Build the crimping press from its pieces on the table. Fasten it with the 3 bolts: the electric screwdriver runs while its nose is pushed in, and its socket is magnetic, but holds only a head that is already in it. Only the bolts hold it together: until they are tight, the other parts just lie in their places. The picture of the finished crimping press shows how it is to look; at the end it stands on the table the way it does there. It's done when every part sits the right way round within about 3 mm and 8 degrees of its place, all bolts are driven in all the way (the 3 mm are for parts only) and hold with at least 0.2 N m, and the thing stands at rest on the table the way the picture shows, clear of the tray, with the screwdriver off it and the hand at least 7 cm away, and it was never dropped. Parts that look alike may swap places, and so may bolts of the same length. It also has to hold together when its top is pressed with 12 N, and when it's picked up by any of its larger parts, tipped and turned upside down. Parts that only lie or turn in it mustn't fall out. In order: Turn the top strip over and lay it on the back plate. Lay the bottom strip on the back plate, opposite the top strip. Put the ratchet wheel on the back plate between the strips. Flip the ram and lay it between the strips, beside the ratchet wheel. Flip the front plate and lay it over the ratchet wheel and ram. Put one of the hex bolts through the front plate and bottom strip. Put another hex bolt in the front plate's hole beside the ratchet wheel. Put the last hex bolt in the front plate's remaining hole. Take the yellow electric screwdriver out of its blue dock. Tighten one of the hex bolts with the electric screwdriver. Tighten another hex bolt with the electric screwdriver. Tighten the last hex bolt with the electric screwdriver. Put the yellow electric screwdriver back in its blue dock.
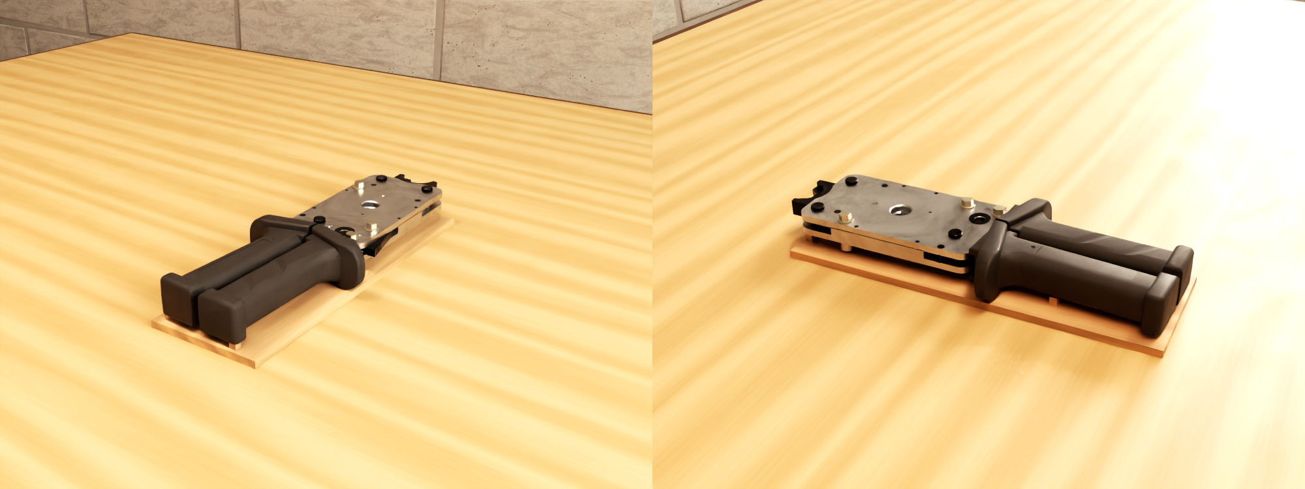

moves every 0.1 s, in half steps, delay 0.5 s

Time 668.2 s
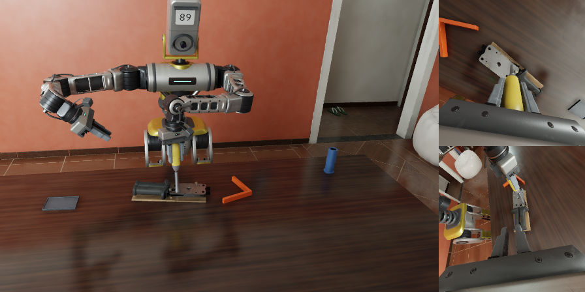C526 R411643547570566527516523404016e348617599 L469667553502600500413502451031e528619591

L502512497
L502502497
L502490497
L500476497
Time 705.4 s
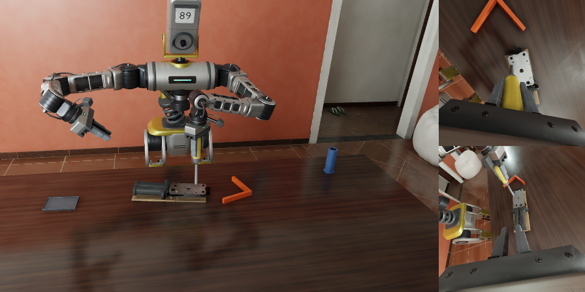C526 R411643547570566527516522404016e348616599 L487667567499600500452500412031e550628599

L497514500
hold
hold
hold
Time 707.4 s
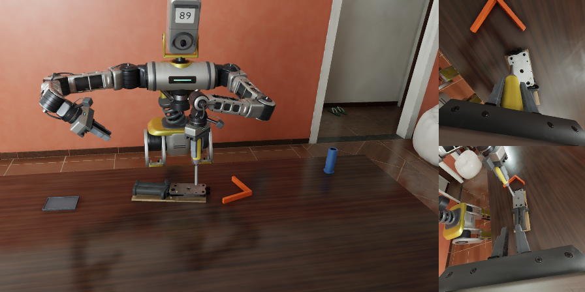C526 R411643547570566527516522404016e348616599 L487668567499600500451500413031e550629599

hold
hold
hold
hold
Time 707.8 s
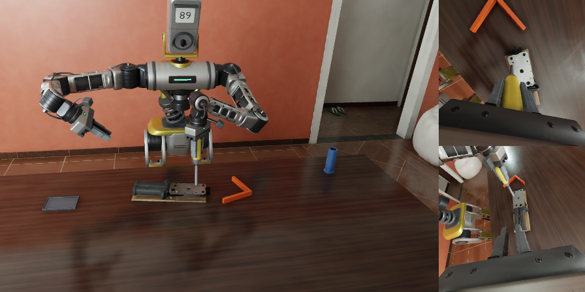C526 R411643547570566527516522404016e348616599 L487668567499600500452500412031e544642601

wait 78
L499502502e507494500
L499484502e511476496
L502464494502502501500e514452488
L507446480502506501500e515430484
L526430472500508500500e526414489
L547422468500512500500e537402500
Re500504500 L566426472499514502500e550404513
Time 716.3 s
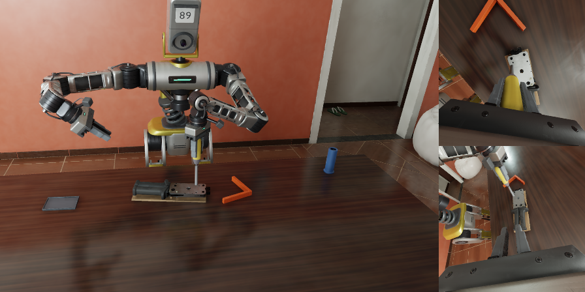C526 R411643547570566527516522404016e348616599 L487668567499600500452500412031e544642601

L579434482499514502500e558412526
Re500508500 L588442493500514500500e561420538
L594444501498514499500e561422548
L598454509500514500500e558434556
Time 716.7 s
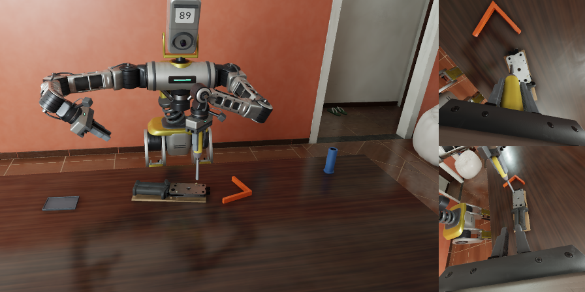C526 R411643547570566527516523404016e348616599 L490657564499600501449500414031e548628598

L598456513500514500500e553444560
L600462517500512500500
L600464520501514498500e545484556
Re499492502 L600466523501514498500e541478558
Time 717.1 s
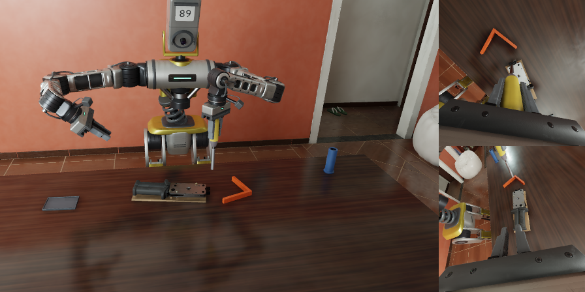C526 R411643547570566527516522404016e348615599 L506643560498600501440499420031e560609603

L600468527500514497500
L600472530498514499500e536486562
L602474531500514500500
L600478533500514500500e528496556
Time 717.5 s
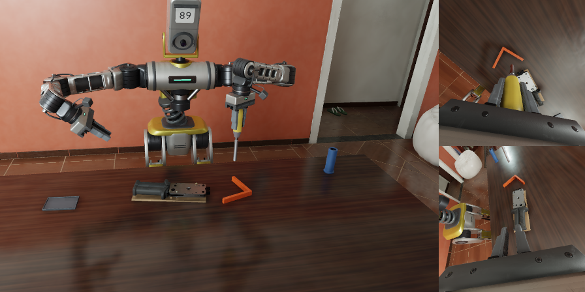C526 R411643547570566527516523404016e348617599 L527634562498600500432499427031e572598616

L599482532501514498500
L599486535501514498500
L598486536500514500500e518500549
L598488539500514500500
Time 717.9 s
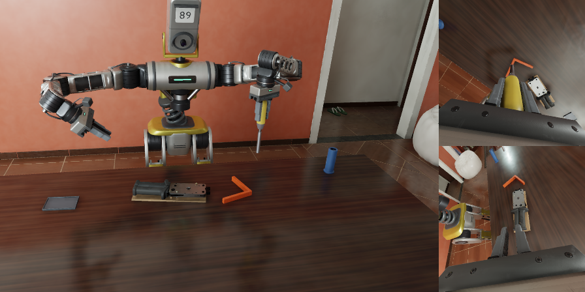C526 R411643547570566527516523404016e348616599 L548628568498600500425499434031e580595629

L594490541498514499500
L595496544501514498500
L598496543501514498500e509506534
L598498546500514500500
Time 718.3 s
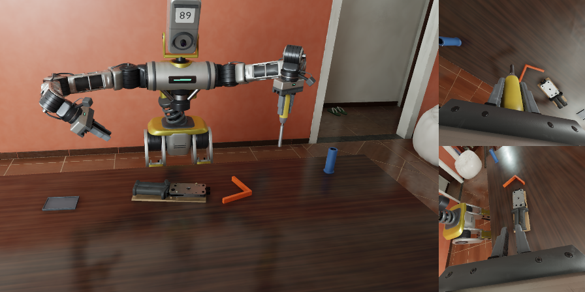C526 R411643547570566527516523404016e348616599 L570624575498600501418499443031e586596639

L597502548498514499500e504502531
L596508549500514497500
L593512553501514498500
L590518557500514500500
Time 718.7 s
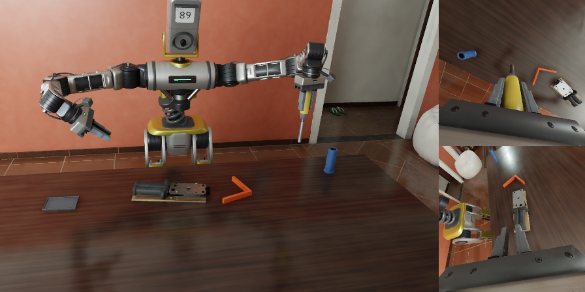C526 R411643547570566527516523404016e348616599 L591622584498600500413499452031e589598649

L584526561500514500500
L575536564501514498500
L561548568501516498500
L544560568500514497500
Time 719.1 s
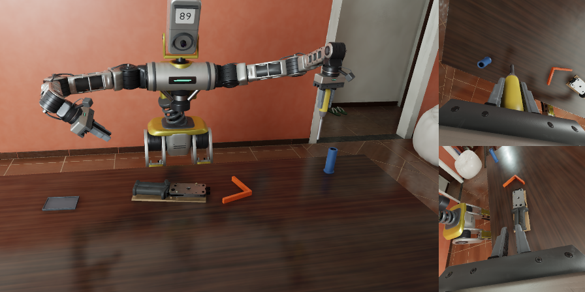C526 R411643547570566527516523404016e348617599 L612623594499600500408499461031e590599655

L526568562498512499500
L512568541500508500500
L504564518
L498562503
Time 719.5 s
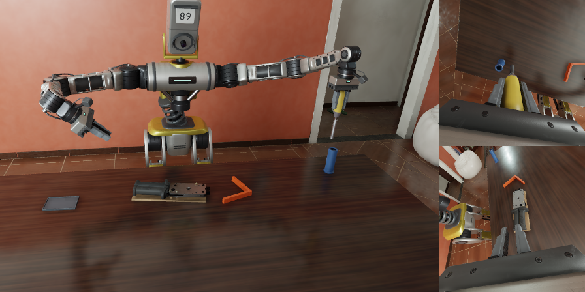C526 R411643547570566527516523404016e348617599 L629629607498600500404498471031e591602660

L497562500500500500500
L500562500
L500560500
L500560500
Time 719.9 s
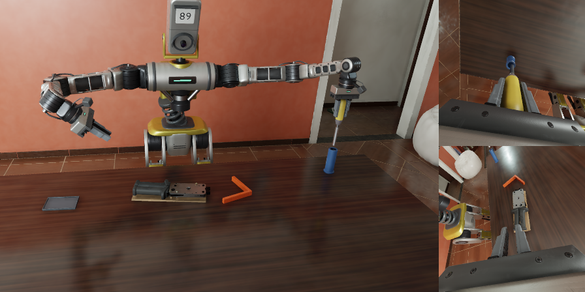C526 R411643547570566527516523404016e348617599 L636643620499600500402499479031e592611672

L498558499
L498542499
hold
hold
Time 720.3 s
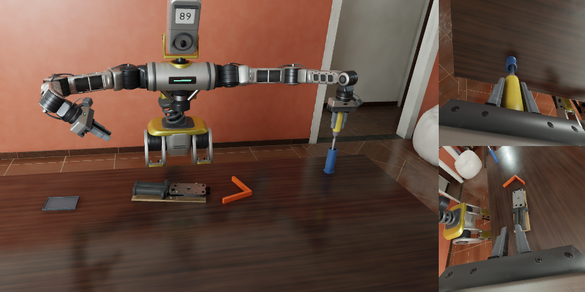C526 R411643547570566527516523404016e348617599 L636657620499600501402499479031e592614675

hold
L500498500
hold
hold
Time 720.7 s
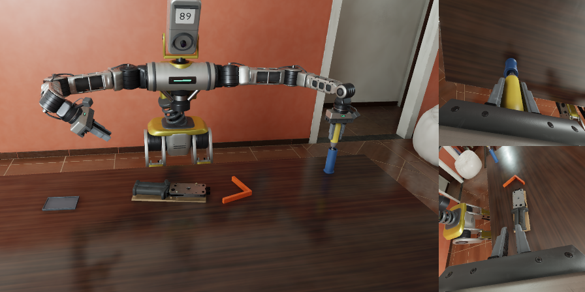C526 R411643547570566527516523404016e348617599 L636669620499600501402499479031e592616676

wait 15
L501500498
L503502500
L503504500
L502506501
L500508500
L500508500
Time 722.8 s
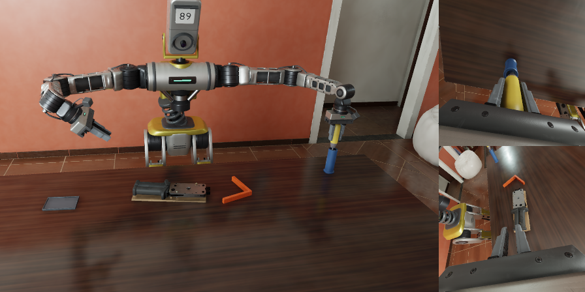C526 R411643547570566527516523404016e348617599 L636669620499600500402499479031e592616676

L500508500
L500508500
L500508500
L500506500
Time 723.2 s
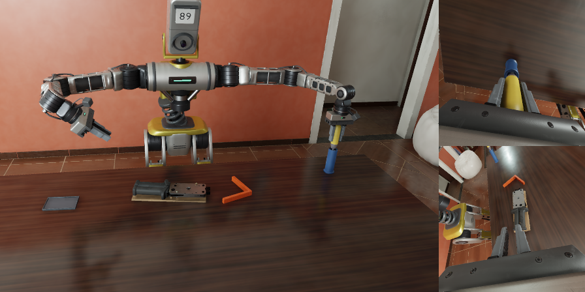C526 R411643547570566527516523404016e348617599 L636670620499600500402499479031e592616676

L500504500
hold
hold
L499498502
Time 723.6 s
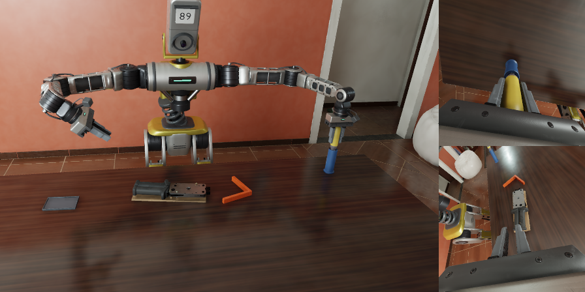C526 R411643547570566527516523404016e348617599 L637673620499600500402499479031e592616676

hold
hold
hold
hold
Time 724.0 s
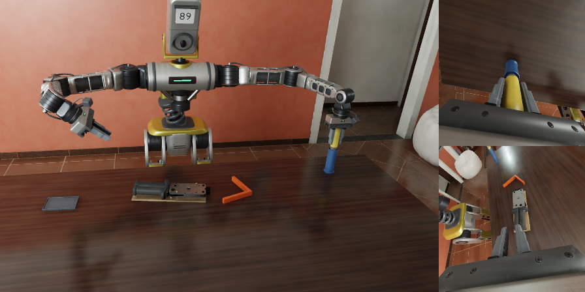C526 R411643547570566527516523404016e348617599 L637674620499600500402499479031e592616676

L499500502500500500527
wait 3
L500496500
L500478500
L500456500
L500430500
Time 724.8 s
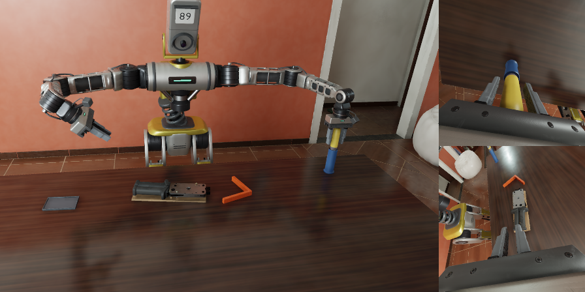C526 R411643547570566527516523404016e348617599 L636674620499600500402499479058e592616676

L502414501
L500422500
L500446500
L502472501
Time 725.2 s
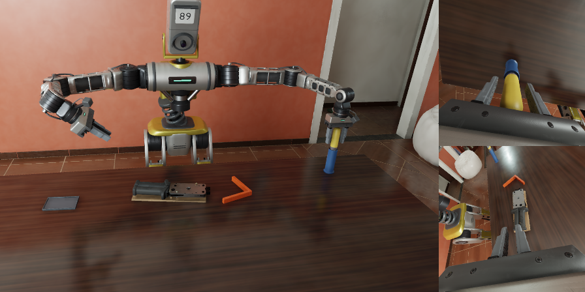C526 R411643547570566527516523404016e348617599 L637672620499600500402499479058e592616676

hold
hold
hold
hold
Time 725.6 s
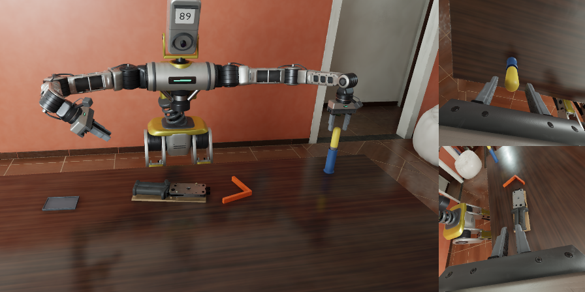C526 R411643547570566527516523404016e348617599 L637656620499600500402499479058e592614675

hold
hold
hold
hold
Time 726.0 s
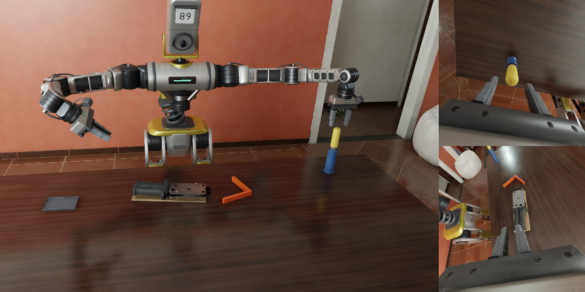C526 R411643547570566527516523404016e348617599 L637652620499600500402499479058e592613674

hold
hold
hold
hold
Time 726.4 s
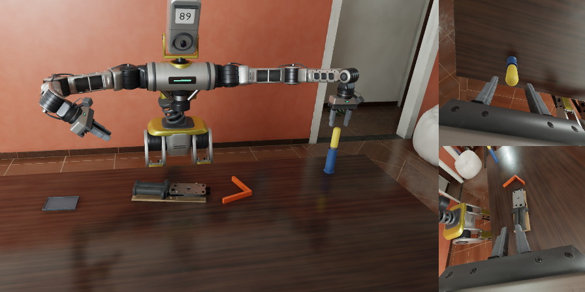C526 R411643547570566527516523404016e348617599 L637652620499600500402499479058e592613674

hold
hold
hold
hold
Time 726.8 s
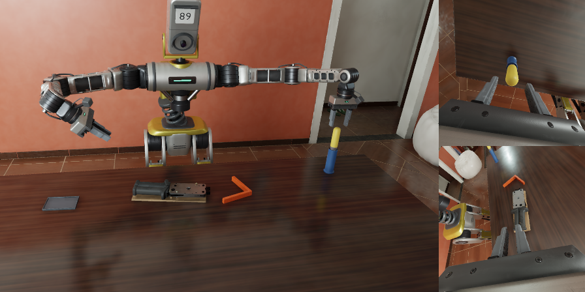C526 R411643547570566527516523404016e348617599 L637652620499600500402499479058e592613674

done
